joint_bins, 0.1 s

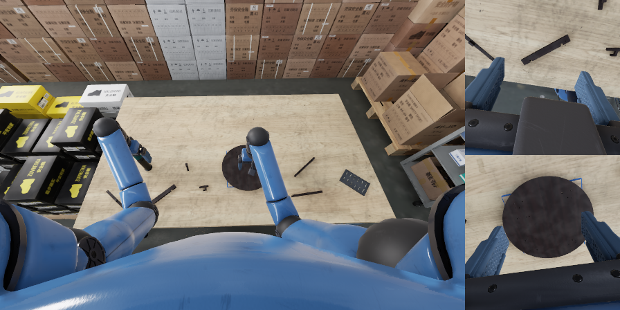R joints -18 8 107 0 -115 19, 451 -95 272, 0 0 -100, 1 100 0, 94. L joints 26 18 97 0 -115 -26, 485 417 295, 1 0 -100, 0 -100 0, 94. Torso joints 845. Base. Camera 97 -1 994, 50 -1 -87, -2 -100 0

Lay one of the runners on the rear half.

133 124 128 128 131 132 217 128 128 128 128 128 128 255 128 128 128 128
